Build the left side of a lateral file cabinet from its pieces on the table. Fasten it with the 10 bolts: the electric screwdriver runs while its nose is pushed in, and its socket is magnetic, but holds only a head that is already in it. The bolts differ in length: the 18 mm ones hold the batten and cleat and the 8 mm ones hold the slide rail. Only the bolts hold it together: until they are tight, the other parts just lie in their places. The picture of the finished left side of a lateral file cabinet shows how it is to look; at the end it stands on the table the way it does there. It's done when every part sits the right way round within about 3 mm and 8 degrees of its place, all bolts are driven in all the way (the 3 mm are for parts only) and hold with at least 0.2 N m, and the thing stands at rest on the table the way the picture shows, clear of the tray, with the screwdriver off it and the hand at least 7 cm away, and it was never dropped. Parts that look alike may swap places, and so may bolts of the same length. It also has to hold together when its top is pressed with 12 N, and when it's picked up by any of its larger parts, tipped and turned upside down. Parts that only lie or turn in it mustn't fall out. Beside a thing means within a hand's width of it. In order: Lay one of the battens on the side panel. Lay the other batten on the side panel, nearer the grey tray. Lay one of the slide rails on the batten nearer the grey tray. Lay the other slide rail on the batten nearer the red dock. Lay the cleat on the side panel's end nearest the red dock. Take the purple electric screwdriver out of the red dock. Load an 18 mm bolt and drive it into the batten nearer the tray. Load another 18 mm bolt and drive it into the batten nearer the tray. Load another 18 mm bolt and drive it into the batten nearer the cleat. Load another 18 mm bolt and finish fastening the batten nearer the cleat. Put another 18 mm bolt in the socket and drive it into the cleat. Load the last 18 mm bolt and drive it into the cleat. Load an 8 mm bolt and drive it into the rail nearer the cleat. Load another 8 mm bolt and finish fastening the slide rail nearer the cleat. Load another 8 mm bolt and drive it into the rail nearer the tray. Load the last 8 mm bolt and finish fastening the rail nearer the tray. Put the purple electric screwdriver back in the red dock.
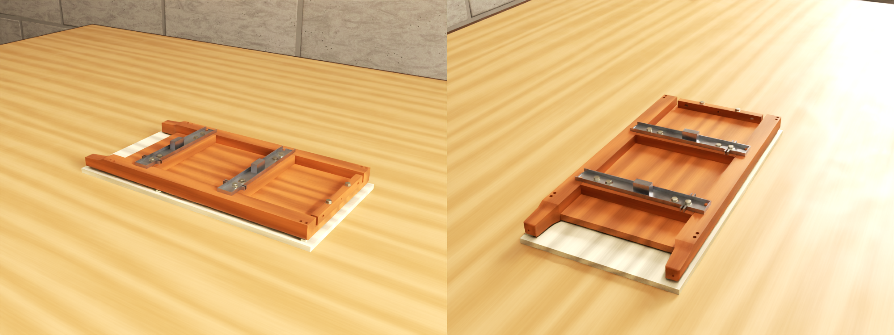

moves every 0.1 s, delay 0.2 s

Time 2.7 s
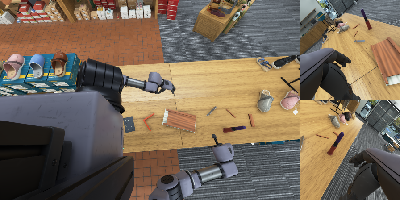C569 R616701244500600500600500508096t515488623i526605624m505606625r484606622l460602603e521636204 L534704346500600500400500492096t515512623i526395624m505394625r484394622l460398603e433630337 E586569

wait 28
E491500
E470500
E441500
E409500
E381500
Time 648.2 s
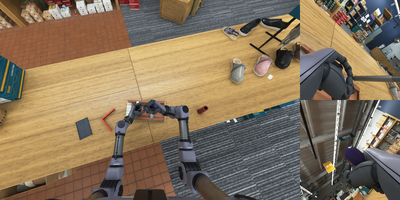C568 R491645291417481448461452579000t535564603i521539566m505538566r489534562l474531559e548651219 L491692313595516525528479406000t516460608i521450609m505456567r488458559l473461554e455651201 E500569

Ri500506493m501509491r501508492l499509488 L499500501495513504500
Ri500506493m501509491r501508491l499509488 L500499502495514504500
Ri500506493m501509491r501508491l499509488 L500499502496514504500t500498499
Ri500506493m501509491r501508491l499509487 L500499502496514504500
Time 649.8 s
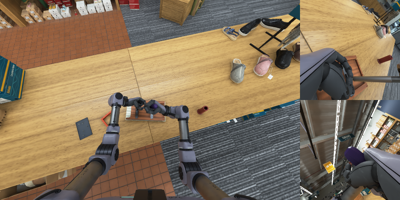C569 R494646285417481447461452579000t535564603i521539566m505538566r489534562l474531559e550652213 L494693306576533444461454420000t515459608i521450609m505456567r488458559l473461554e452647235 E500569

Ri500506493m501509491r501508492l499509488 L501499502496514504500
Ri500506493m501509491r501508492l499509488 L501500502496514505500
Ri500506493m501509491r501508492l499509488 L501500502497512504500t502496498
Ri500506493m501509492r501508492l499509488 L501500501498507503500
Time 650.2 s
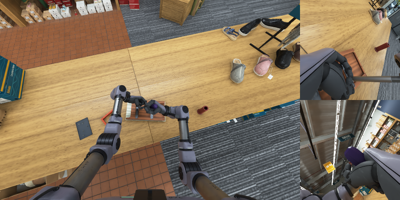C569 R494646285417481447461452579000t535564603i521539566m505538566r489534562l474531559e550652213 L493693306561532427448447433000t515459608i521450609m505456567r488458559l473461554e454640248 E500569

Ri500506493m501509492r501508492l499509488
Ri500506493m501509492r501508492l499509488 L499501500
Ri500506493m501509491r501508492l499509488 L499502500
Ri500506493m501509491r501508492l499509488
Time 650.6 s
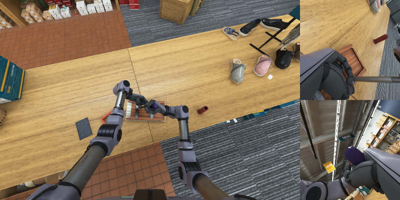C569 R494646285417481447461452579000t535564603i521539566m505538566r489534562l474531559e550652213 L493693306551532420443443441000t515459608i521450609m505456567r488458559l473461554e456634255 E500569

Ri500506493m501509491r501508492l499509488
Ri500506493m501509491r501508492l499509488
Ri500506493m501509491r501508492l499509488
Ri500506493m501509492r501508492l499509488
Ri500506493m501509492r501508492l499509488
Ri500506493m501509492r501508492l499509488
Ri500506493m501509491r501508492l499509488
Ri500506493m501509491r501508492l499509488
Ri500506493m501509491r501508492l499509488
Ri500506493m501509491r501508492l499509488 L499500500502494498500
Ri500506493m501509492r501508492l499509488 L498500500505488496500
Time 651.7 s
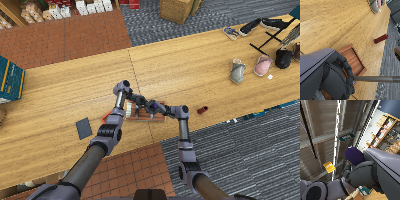C569 R494646285417481447461452579000t535564603i521539566m505538566r489534562l474531559e550652214 L493694306551533420443443441000t515459608i521450609m505456567r488458559l473461554e456634255 E500569

Ri500506493m501509492r501508492l499509488 L497502498506484495500
Ri500506493m501509492r501508492l499509488 L498501498506484494500
Ri500506493m501509491r501508492l499509488 L498500499505484495500
Ri500506493m501509491r501508492l499509488 L498500499505484495500
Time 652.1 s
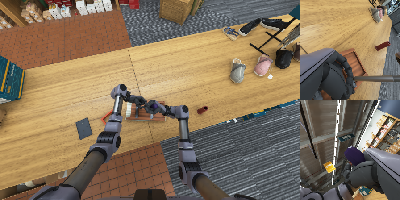C569 R494646285417481447461452579000t535564603i521539566m505538566r489534562l474531559e550652214 L493694306563534431451449430000t515459608i521450609m505456567r488458559l473461554e453641245 E500569

Ri500506493m501509491r501508492l499509488 L498501498506484494500
Ri500506493m501509491r501508492l499509488 L499502498506484494500
Ri500506493m501509491r501508492l499509488 L499501498506483495500
Ri499506493m501509492r501508492l499509488 L499501498506483495500
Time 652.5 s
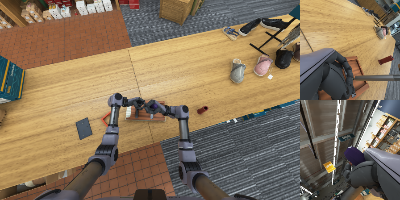C569 R494646285417481447461452579000t535564603i521539566m505538566r489534562l474531559e550652214 L493694307580534451465459416000t515459608i521450609m505456567r488458559l473461554e450648231 E500569

Ri499506493m501509492r501508492l499509488 L499501498506484495500
Ri499506493m501509492r501508491l499509488 L500501498505484495500t501496498
Ri499506492m501509491r501508491l499509488 L500501498505484494500
Ri499506492m501509491r501508492l499509488 L500501498506484494500
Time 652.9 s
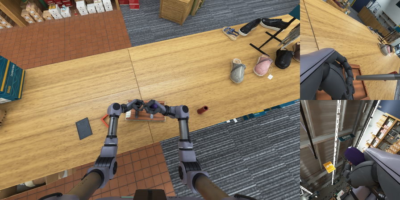C568 R491645291417481447461452579000t535564603i521539566m505538566r489534562l474531559e548651219 L490693312591531474484469406000t515459608i521450609m505456567r488458559l473461554e447651223 E500569

Ri499506493m501509491r501508492l499509489 L499501498506484495500
Ri500506493m501509492r501508492l499509489 L500502498506484495500
Ri500506493m501509492r501508492l499509489 L500502499506483495500
Ri500506493m501509492r501508492l499509488 L500501499506484495500
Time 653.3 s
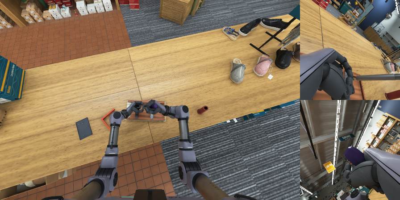C569 R494646285417481447461452579000t535564603i521539566m505538566r489534562l474531559e550652214 L493694307597525499505477403000t515459608i521450609m505456567r488458559l473461554e452653206 E500569

Ri500506493m501509491r501508492l499509488 L501501498506484495500
Ri500506493m501509491r501508492l499509488 L501501498505485495500
Ri500506493m501509491r501508492l499509488 L500501499503490497500
Ri500506493m501509491r501508492l499509488
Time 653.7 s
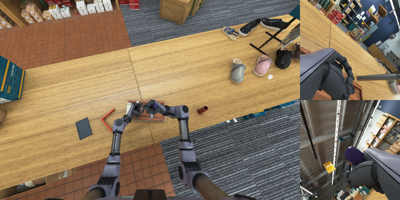C569 R494646285417481447461452579000t535564603i521539566m505538566r489534562l474531559e550652214 L493695307595517525527485405000t515459608i521450609m505456567r488458559l473461554e455652197 E500569

Ri500506493m501509491r501508491l499509488
Ri500506493m501509491r501508491l499509488 L500500500
Ri500506493m501509491r501508492l499509488
Ri500506493m501509492r501508492l499509488
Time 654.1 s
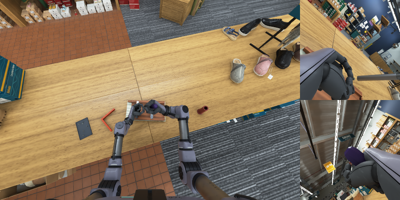C569 R494646285417481447461452579000t535564603i521539566m505538566r489534562l474531559e550652214 L492695308593514534535487407000t515459608i521450609m505456567r488458559l473461554e457652194 E500569

Ri500506493m501509492r501508492l499509488
Ri500506493m501509492r501508492l499509488
Ri500506493m501509491r501508492l499509488
Ri500506493m501509491r501508492l499509488
Ri500506493m501509491r501508491l499509488
Ri500506493m501509491r501508491l499509488
Ri500506493m501509491r501508492l499509488
Ri500506493m501509491r501508492l499509488
Ri500507493m501509491r501508492l499509488
Ri500507493m501509491r501508492l499509488
Ri500506493m501509492r501508492l499509488
Ri500506493m501509492r501508492l499509488
Ri500506493m501509491r501508491l499509488
Ri500506493m501509491r501508491l499509488
Ri500506493m501509491r501508491l499509488
Ri500506493m501509491r501508492l499509488
Ri500506493m501509491r501508492l499509488
Ri500506493m501509491r501508492l499509488
Ri500506493m501509491r501508492l499509488
Ri500506493m501509491r501508492l499509488
Ri500506493m501509491r501508492l499509488
Ri500506493m501509491r501508491l499509488
Ri500506493m501509491r501508491l499509488
Ri500506493m501509492r501508491l499509488
Ri500506493m501509492r501508492l499509488
Ri500506493m501509492r501508492l499509488
Ri500506493m501509491r501508492l499509488
Ri500506493m501509491r501508492l499509488
Ri500506493m501509491r501508492l499509488
Ri500506493m501509491r501508491l499509488
Ri500506493m501509491r501508491l499509488
Ri500506493m501509491r501508491l499509488
Ri500506493m501509491r501508492l499509488
Ri499506493m501509491r501508492l499509488
Ri499506493m501509491r501508492l499509488
Ri499506493m501509491r501508492l499509488
Ri499506493m501509491r501508492l499509488
Ri499506493m501509491r501508492l499509488 L498500500
Ri499506493m501509491r501508491l499509488 L489500498
Ri499506493m501509491r501508491l499509488 L477501495
Ri499506493m501509491r501508491l499509488 L465502492
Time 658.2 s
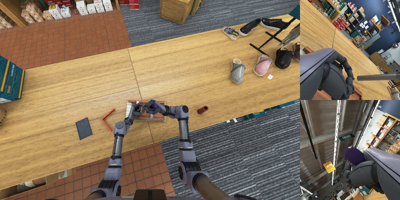C569 R494646285417481447461452579000t535564603i521539566m505538566r489534562l474531559e550652214 L492695307593513534535487407000t515459608i521450609m505456567r488458559l473461554e456652194 E500569

Ri499506493m501509492r501508492l499509488 L457503489500500499500
Ri499506493m501509492r501508492l499509488 L454502487
Ri499506493m501509492r501508492l499509488 L453502486
Ri499506493m501509491r501508492l499509488 L453502486
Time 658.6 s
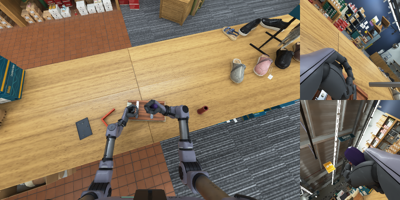C569 R494646285417481447461452579000t535564603i521539566m505538566r489534562l474531559e550652214 L478696304593513534535486407000t515459608i521450609m505456567r488458559l473461554e443652191 E500569

Ri499506493m501509491r501508492l499509488 L454503485
Ri499506493m501509491r501508491l499509487 L454502485
Ri499506493m501509491r501508491l499509487 L453501484
Ri499506493m501509491r501508492l499509488 L453502484
